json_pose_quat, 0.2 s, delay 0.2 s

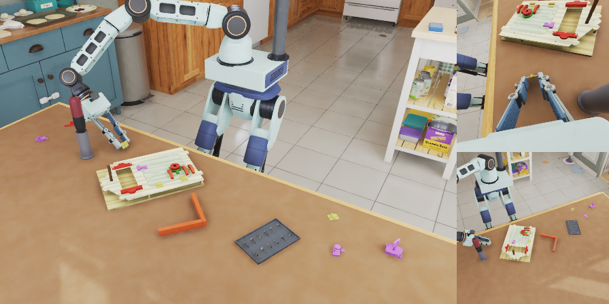R 513 -193 29, -1 71 -70, 100 1 0, 27. Base. Camera 1351 789 773, -71 -44 -54, -53 85 0
{"arm": {"position": [0.513, -0.193, 0.029], "rotation": [0.274, -0.649, -0.656, -0.270], "gripper": 0.027}, "base": [0.000, 0.000, 0.000]}

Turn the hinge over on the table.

{"arm": {"position": [0.514, -0.193, 0.025], "gripper": 0.023}}
